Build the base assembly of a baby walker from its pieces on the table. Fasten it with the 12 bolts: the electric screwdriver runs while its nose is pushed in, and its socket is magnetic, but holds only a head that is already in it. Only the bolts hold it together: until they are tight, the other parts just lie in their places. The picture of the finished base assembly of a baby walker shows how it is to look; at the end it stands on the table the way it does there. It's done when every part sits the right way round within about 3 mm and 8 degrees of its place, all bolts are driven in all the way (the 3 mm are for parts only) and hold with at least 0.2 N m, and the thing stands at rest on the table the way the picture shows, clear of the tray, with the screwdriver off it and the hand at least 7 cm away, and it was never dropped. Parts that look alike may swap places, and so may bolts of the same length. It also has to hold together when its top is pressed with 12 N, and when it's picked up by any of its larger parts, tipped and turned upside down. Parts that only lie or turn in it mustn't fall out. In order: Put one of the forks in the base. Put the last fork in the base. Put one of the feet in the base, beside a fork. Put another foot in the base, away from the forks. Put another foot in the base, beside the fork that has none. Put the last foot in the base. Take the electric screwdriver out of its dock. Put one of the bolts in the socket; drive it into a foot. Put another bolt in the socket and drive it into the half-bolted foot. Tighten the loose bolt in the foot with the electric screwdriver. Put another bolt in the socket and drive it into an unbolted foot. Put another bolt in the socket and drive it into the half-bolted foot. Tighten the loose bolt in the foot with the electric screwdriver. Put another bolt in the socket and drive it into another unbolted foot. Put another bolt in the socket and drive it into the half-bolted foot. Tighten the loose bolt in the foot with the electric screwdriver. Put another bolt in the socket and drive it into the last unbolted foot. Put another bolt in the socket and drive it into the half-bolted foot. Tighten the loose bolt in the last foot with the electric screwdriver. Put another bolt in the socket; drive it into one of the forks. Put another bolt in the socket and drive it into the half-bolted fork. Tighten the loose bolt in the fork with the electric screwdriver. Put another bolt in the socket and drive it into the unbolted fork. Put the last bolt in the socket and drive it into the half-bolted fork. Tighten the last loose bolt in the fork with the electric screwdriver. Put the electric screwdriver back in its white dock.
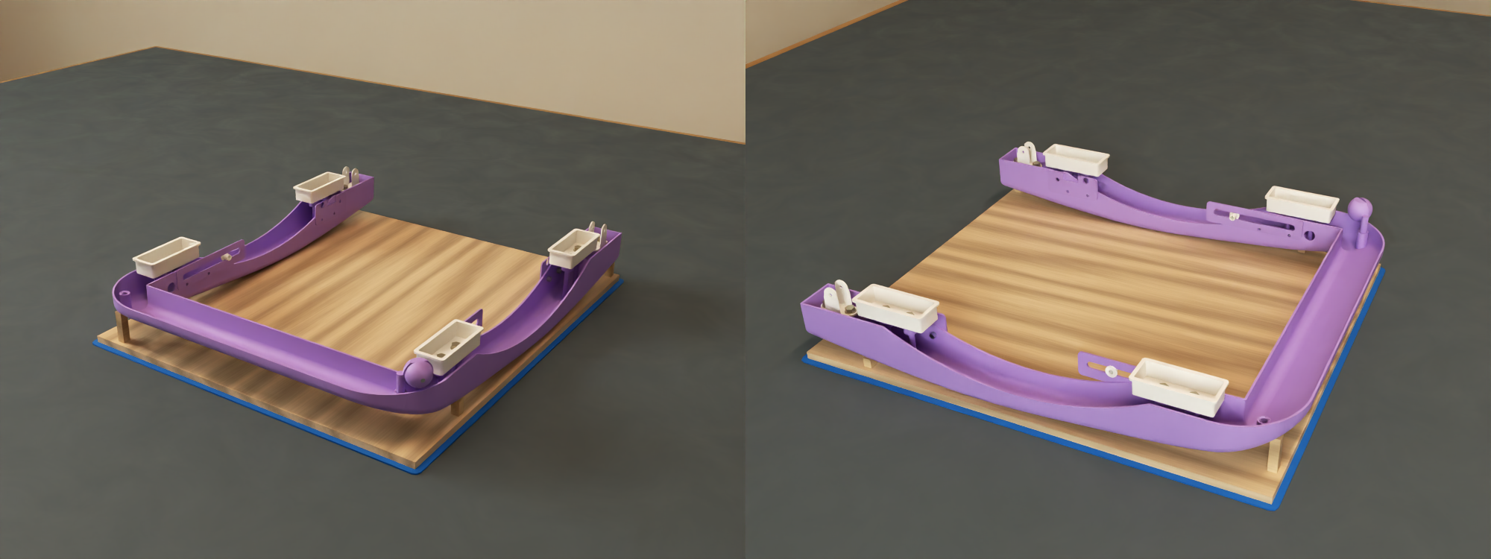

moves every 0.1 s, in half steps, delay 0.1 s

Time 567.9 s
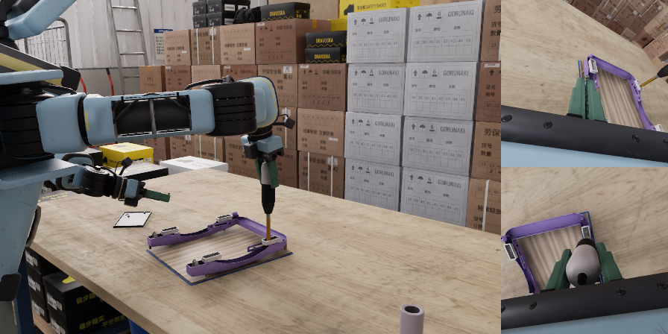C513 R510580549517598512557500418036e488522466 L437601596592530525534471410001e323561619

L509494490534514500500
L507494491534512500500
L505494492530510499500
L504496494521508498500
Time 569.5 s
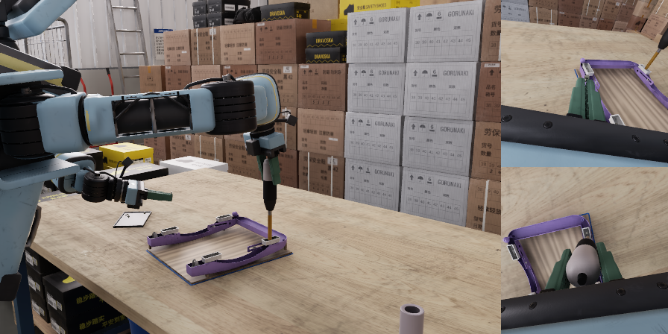C513 R512577550517598512557500418036e488521468 L439599594595523522522500403001e325560620

R510506509
R503506503
R500504500
hold
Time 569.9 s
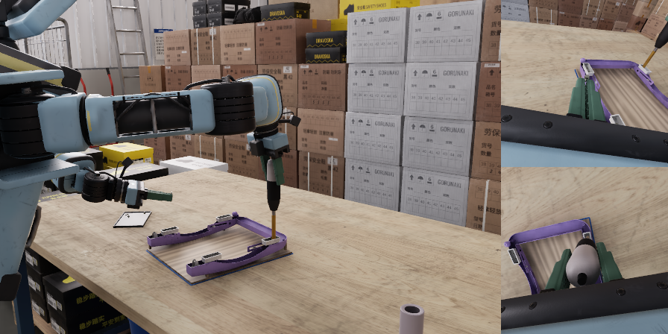C513 R513579551517598512557500418036e488522469 L439599594595523522522500403001e325560620

hold
hold
hold
hold
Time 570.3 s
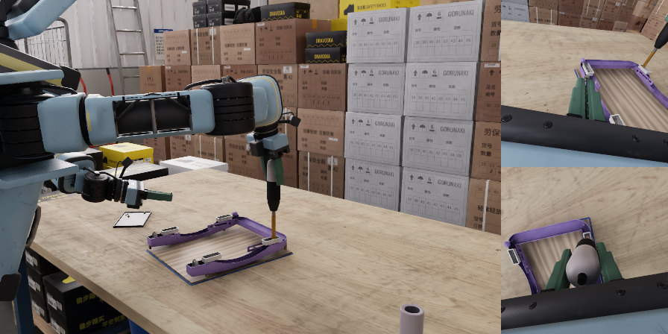C513 R513579551517598512557500418036e488522469 L439599594595523522522500403001e325560620

hold
hold
R500500500
R500502500
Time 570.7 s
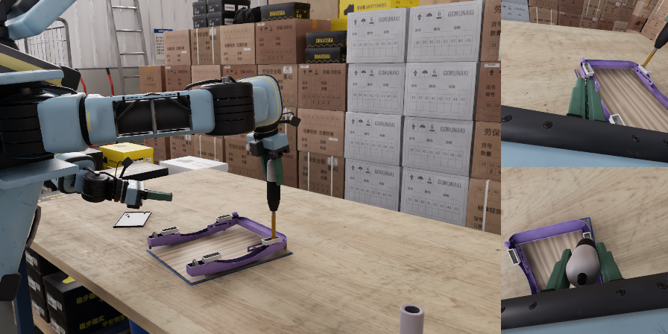C513 R513579551517598512557500418036e488522469 L439599594595523522522500403001e325560620

R500504500
R500508500
R500510500
R500510500
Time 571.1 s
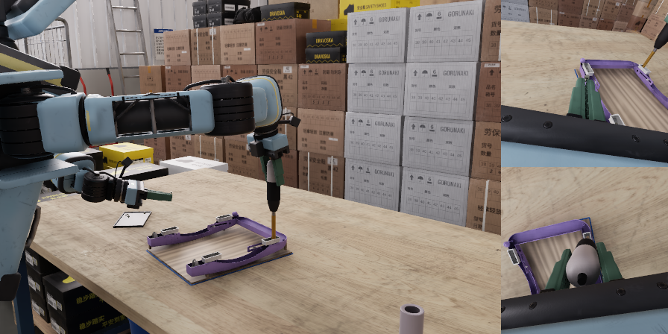C513 R513579551517598512557500418036e488522469 L439599594595523522522500403001e325560620

R500510500
R500508500
R501508497
R502510499
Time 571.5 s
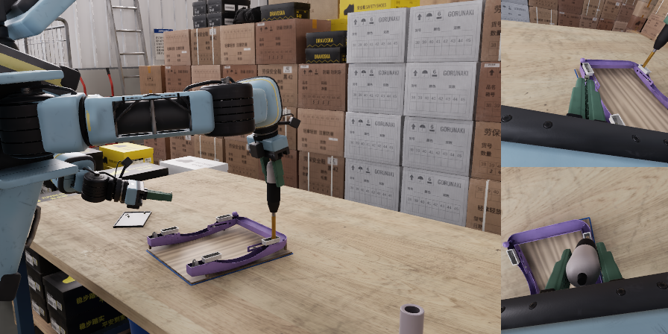C513 R513580551517598512557500418036e488523469 L439599594595523522522500403001e325560620

hold
hold
hold
hold
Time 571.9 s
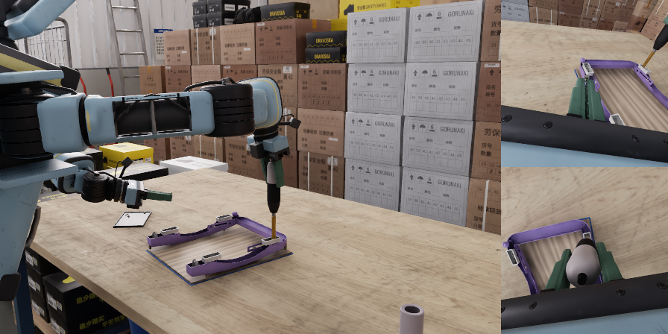C513 R513580551517598512557500418036e488523469 L439599594595523522522500403001e325560620

hold
R500508500
hold
hold
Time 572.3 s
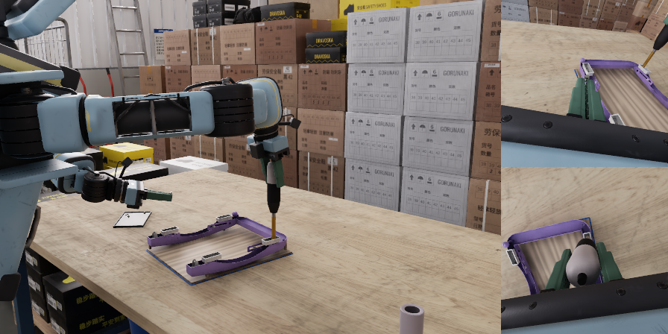C513 R513580551517598512557500418036e488523469 L439599594595523522522500403001e325560620

R502508499
hold
hold
R500508500
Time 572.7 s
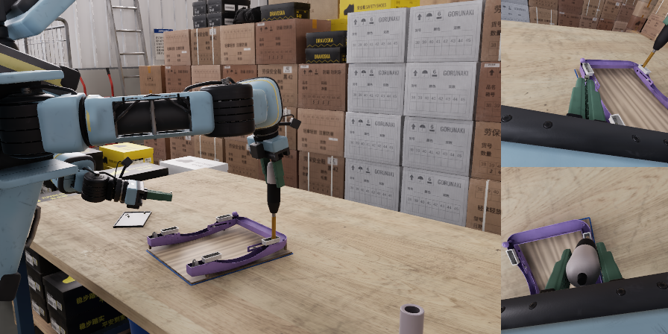C513 R513580551517598512557500418036e488523469 L439599594595523522522500403001e325560620

hold
R500510500
hold
hold
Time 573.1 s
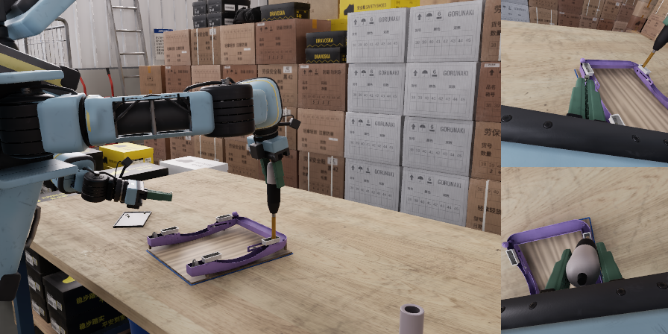C513 R513580551517598512557500418036e488523469 L439599594595523522522500403001e325560620

hold
hold
R500510500
hold
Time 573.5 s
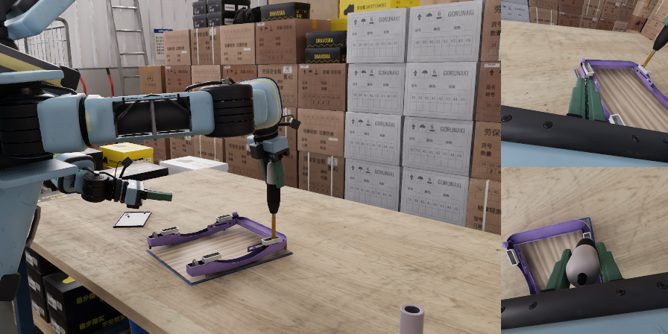C513 R513580551517598512557500418036e488523469 L439599594595523522522500403001e325560620

hold
hold
R500506500
R500500500
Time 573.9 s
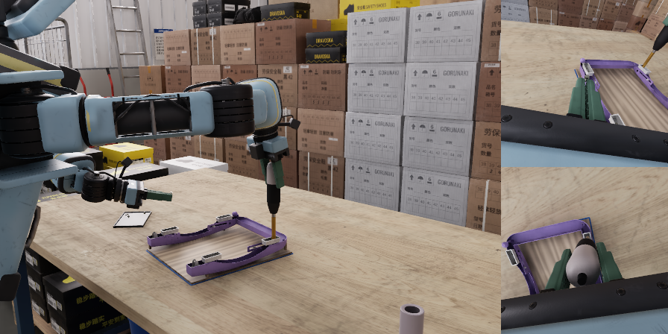C513 R513580551517598512557500418036e488523469 L439599594595523522522500403001e325560620

R500498500
R502500499
R502500499
hold
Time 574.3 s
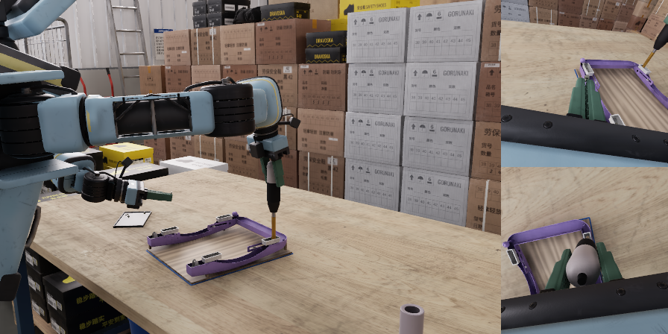C513 R513580551517598512557500418036e488523469 L439599594595523522522500403001e325560620

R500500500
hold
hold
hold
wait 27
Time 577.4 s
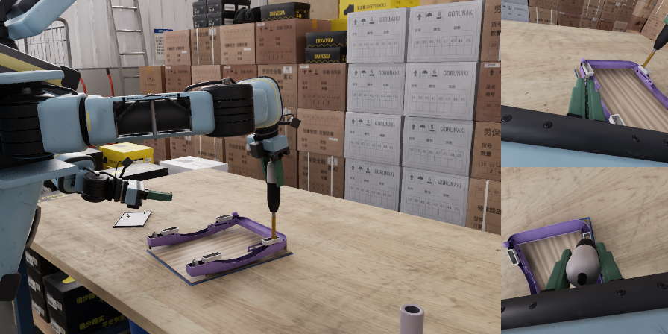C513 R513580551517598512557500418036e488523469 L439599594595523522522500403001e325560620

hold
hold
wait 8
R500494500
R500484500
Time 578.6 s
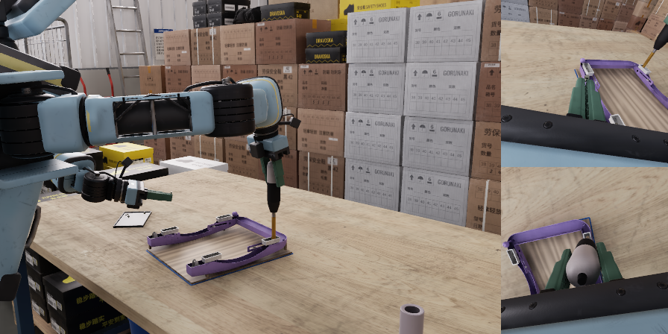C513 R513580551517598512557500418036e488523469 L439599594595523522522500403001e325560620

R494466502
R486448508500498500500e498472505
R461452526500490500500
R433462543500484500500
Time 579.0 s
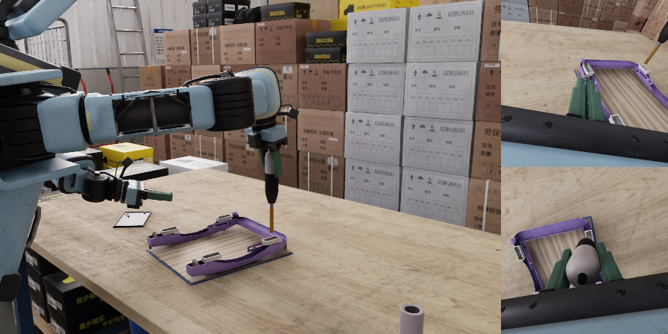C513 R510571554517598513559501419036e487519471 L439599594595523522522500403001e325560620

R419470550500480500500
R419472550500480500500e487480539
R417470551500480500500
R416470554500478500500
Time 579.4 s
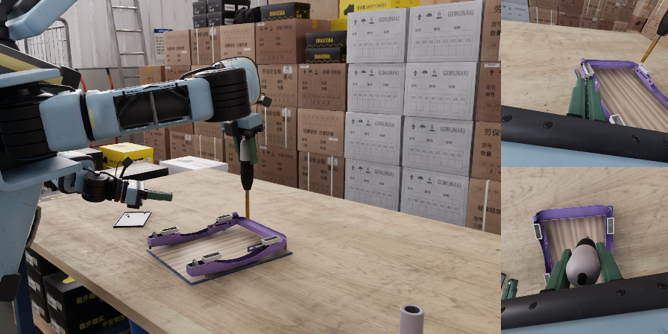C513 R491565565515598515571500429036e484515479 L439599594595523522522500403001e325560620

R416472554500478500500
R418470553500480500500e476482550
R417472551500480500500
R419472552500480500500
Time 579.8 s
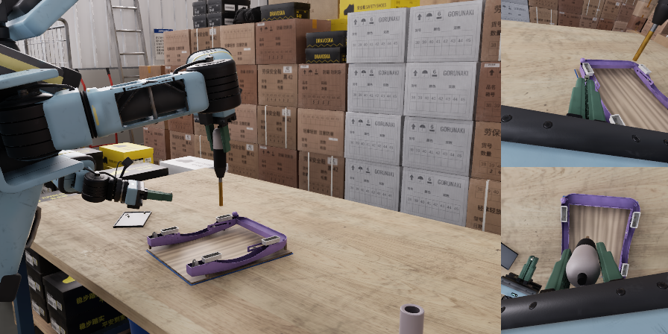C513 R473560576512598517581500441036e479512491 L439600594595523522522500403001e325560620

R420470554503478501500e463482555
R419474552501478502500
R417474551500480500500
R413482548500480500500
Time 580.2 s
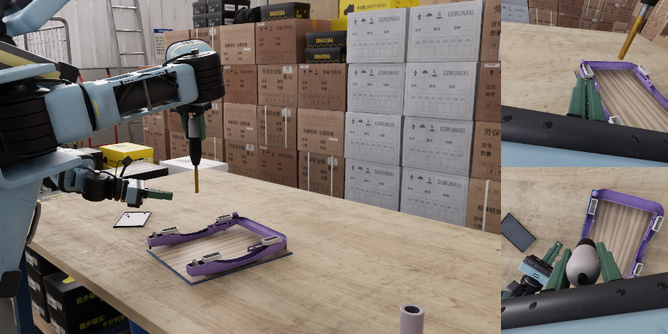C513 R455554587509598518589501455036e470509503 L439600594595523522522500403001e325559619

R424472546502482499500
R437480537500484500500e460484541
R460498524500490500500
R479516512502494499500
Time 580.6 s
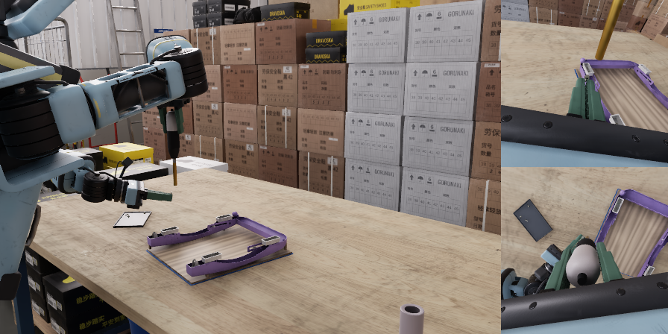C513 R441552595507598519594500465036e462508511 L439600594595523522522500403001e325561620

R493510505
R498508501
hold
hold
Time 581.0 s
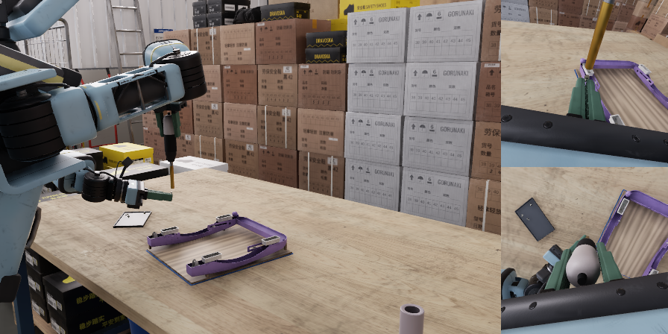C513 R440553596507598521594501467036e461508512 L439599594595523522522500403001e325560620

hold
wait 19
R499500498
R497504497
R497508497
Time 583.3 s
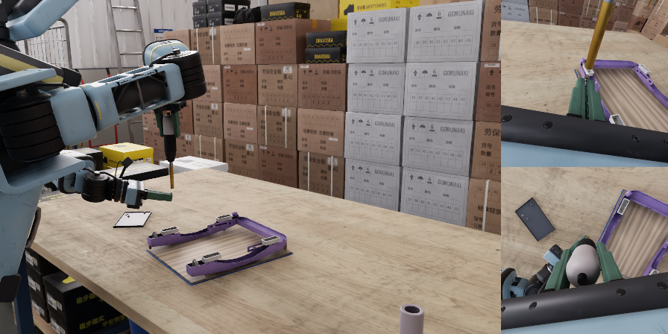C513 R440554596507598521594500467036e462508512 L439599594595523522522500403001e325560620

R497508499
R499506498
R499504498498500501500
R500504500
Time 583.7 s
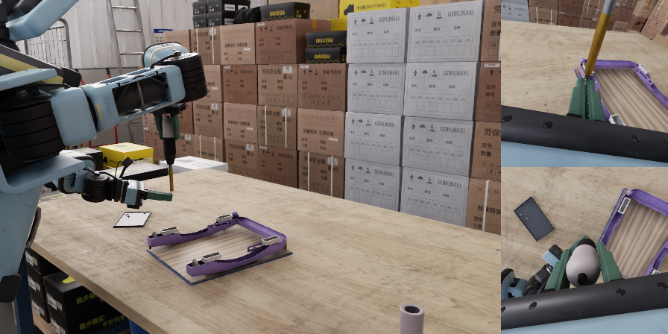C513 R440556595507598520594500467036e462510512 L439599594595523522522500403001e325560620

R500504500
R497502499
hold
R495498498
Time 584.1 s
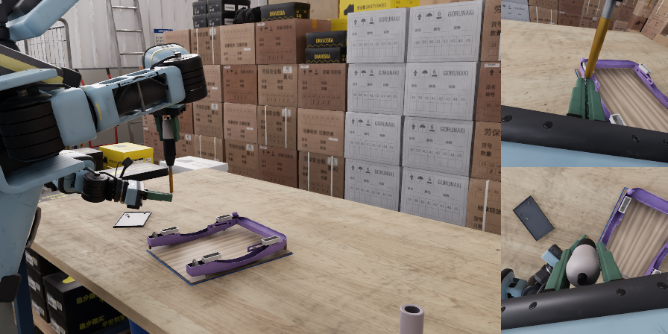C513 R439556595507598520594501467036e462510512 L439599594595523522522500403001e325560620

L500498500
R496498500
R496498500
L500500500500500504500
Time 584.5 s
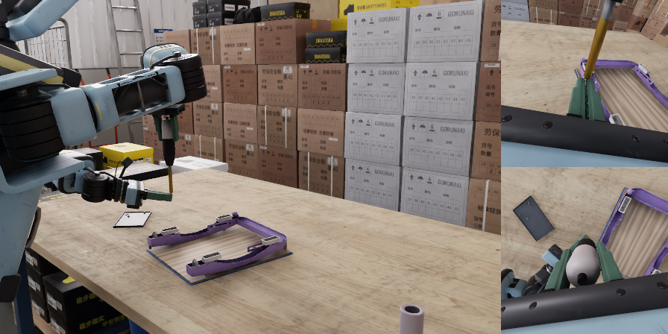C513 R439556595507598520594500467036e462510512 L439599594595523522522500403001e325560620

L497500499497500514500
R499498498 L497500499495500521500
R502496499 L497498499496500523500
L497498499496500517500
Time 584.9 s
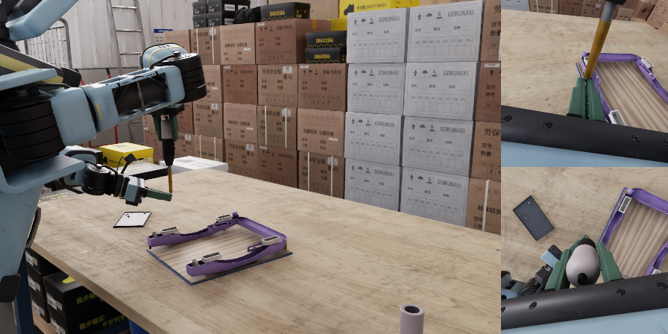C513 R439556595507598520594500467036e462510512 L438599594591536521522500403001e328554622

hold
L500500500501500502500
L500500500
hold
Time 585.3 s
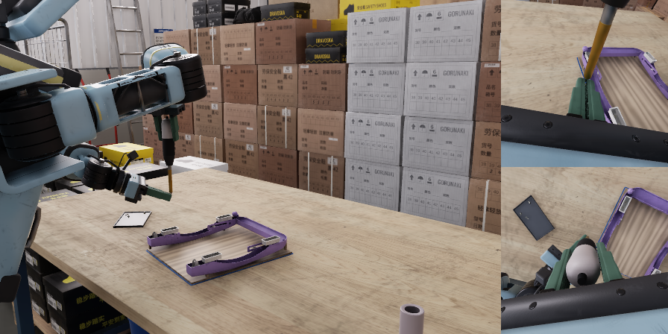C513 R439556595507598520594500467036e462510512 L438599593590539521522500403001e328552623

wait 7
R499498498500502500500
R501500497500526500500
R503500497500558500500
R502500495498578501500e480486514
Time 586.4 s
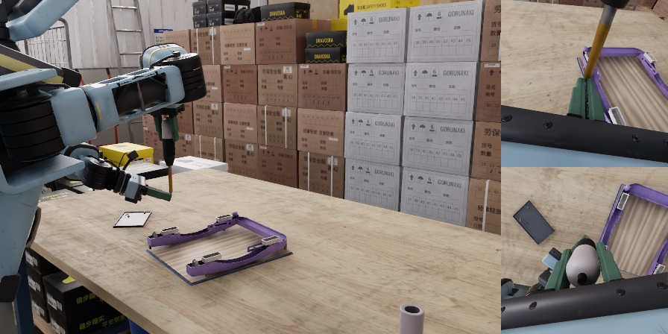C513 R439556595511598518585500447036e461509513 L438599593590539521522500403001e328552623

R502498495498582501500
R502498495500582500500
R502498495500584500500e473492519
R502498495498584501500
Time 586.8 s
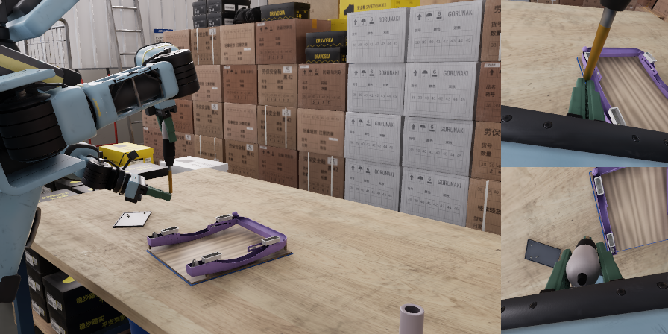C513 R440557594519598509538501408036e455507517 L438599593590539521522500403001e328552623

R500498496498582501500
R499502496500558500500
R499500498500524500500
R499500498
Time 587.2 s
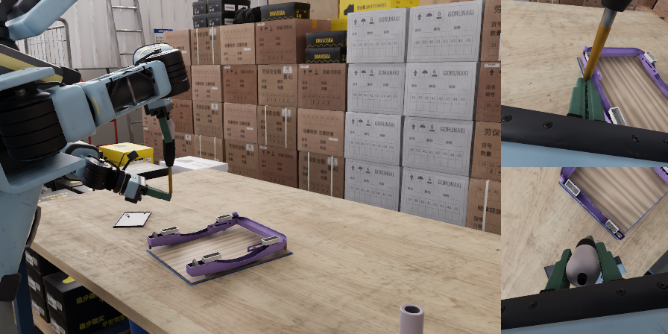C513 R440557593520598500497500400036e451508520 L438599594590539521522500403001e328552623

hold
hold
hold
hold
hold
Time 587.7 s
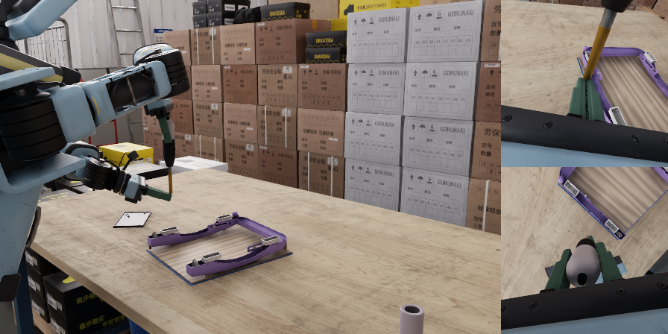C513 R440557593521598500497500400036e451508520 L438599593590540521522500403001e328552623

hold
hold
hold
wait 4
L500500500500500500514
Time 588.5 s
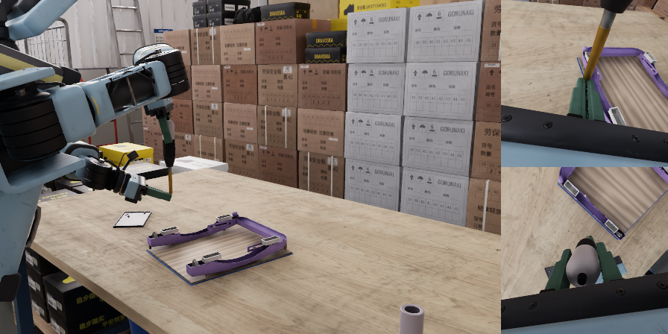C513 R440557593521598500497500400036e451508520 L438599593590539521522500403001e328552623

L500500500500500500506
R500496500
hold
hold
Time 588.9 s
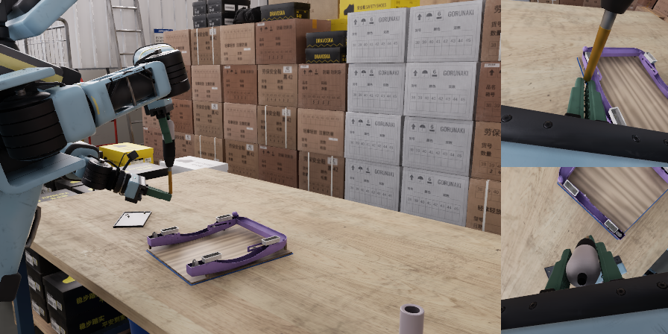C513 R440557593520598500497500400036e451508520 L438599594590539521522500403004e328552623

hold
R498496501
R498492501
R499488498
R500484496
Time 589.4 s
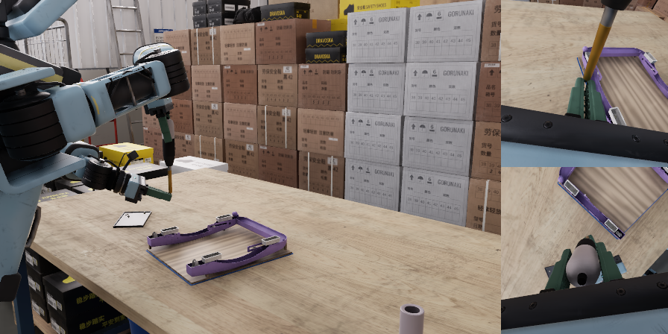C513 R440556593520598500497500400036e451507520 L438599594590539521522500403004e328552623

R502480495e500482494
R502480489
R502482484
R501492487
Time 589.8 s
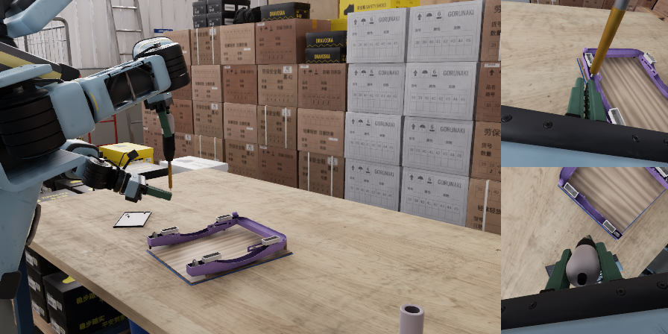C513 R441553591520598500497500400036e453504518 L438600593590539521522500403004e328552622

hold
hold
hold
L500500500
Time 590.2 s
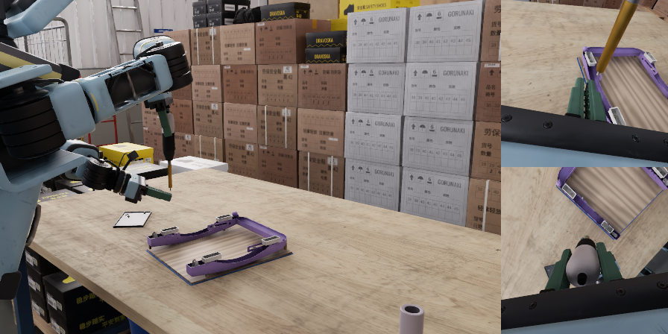C513 R441552590520598500497500400036e453504517 L438599593590539521522500403004e328552622

hold
hold
hold
hold
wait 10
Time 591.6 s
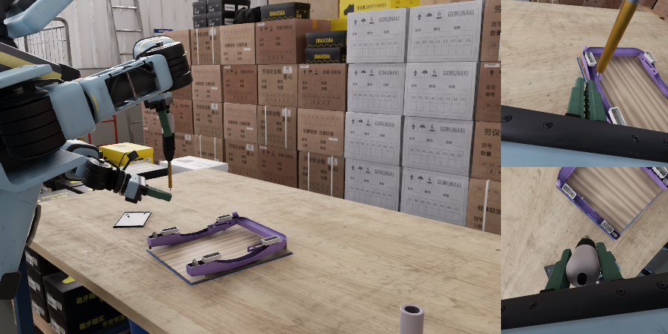C513 R441552590520598500497500400036e453504517 L438599593590539521522500403004e328552622

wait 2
R499500498 L498500501498500501505
R497508486500490500500 L485500506493496505500
R491522471500476500500 L468498512484490508500
R485536454500464500500 L458508525472484515500
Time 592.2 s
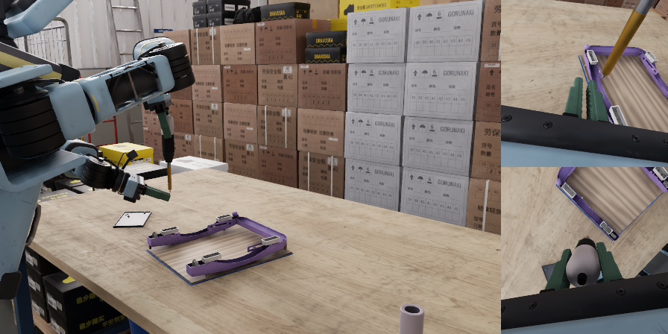C513 R440554588521598502506500400036e457505515 L435599595588543521526495403008e326550623

R481546439500454500500 L458520542460478524500
R479550435500450500500e554516451 L461526549454474526500
R481546439498450501500 L461528549452472527500
R483540449498458501500 L458526546453472529500e482456509
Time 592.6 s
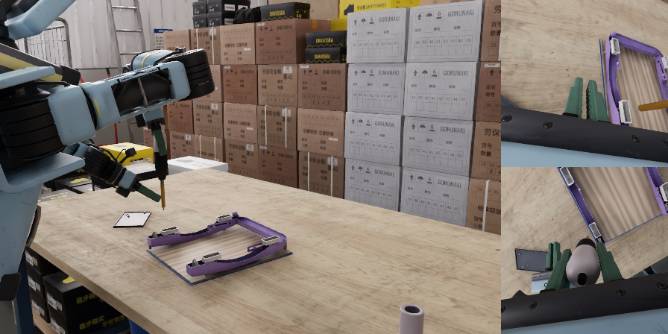C513 R436566574519598509541500409036e468509505 L426605604574565518546471416008e319544626

R485532461500468500500 L458520546455470528500
R490532474498480501500 L455526545456468530500
R495530487498490501500 L453530546458466531500
R499516498500496500500 L455522549463464531500
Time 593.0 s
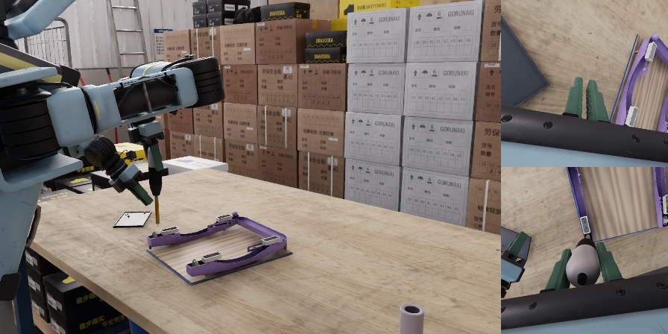C513 R434572568517598512556500417036e472512501 L416610614555583509571459442008e316536627

L452524548464462535500
R500498500 L453522546469460536500
L454522543471458535500
L454522543473458536500
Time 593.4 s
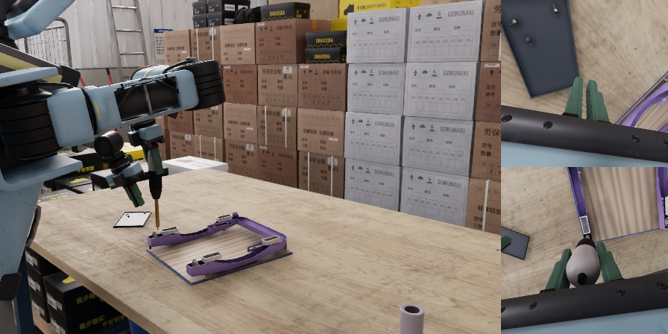C513 R434574568517598512556500417036e472513501 L406615625531595500592470476008e317533627

L453522544476458537500
L454522541477460535500e526500501
L459522539478464532500
L473524530485474523500
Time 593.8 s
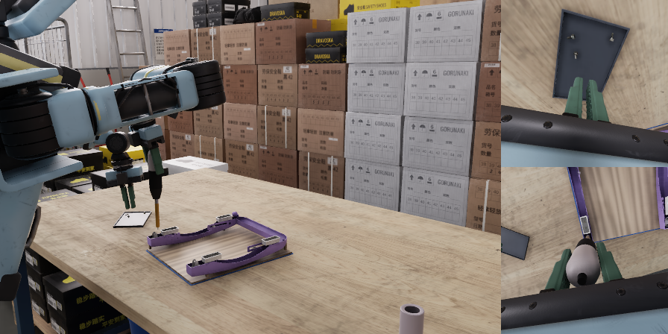C513 R434574568517598512556500417036e472513501 L396620634508599487599493509008e322534627

L484530515492486514500
L491524505497494508500
L496510501499498503500
hold
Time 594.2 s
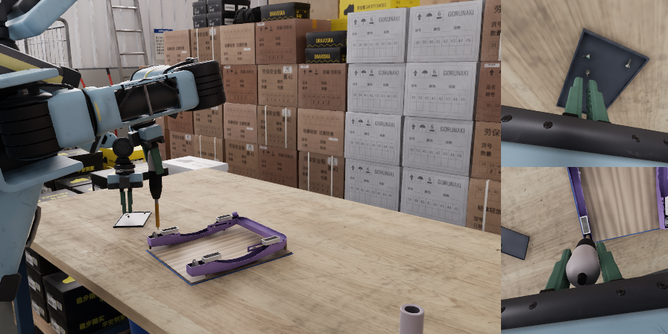C513 R434574568517598512556500417036e472513501 L394624636502599483599500516008e325536626

hold
hold
hold
hold
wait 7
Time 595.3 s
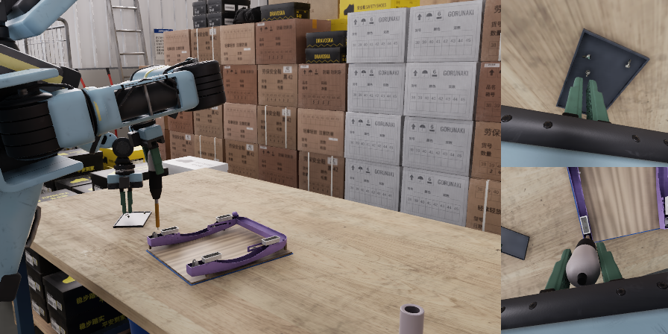C513 R434574568517598512556500417036e472513501 L394624636503599484599500516008e325536627

hold
hold
hold
hold
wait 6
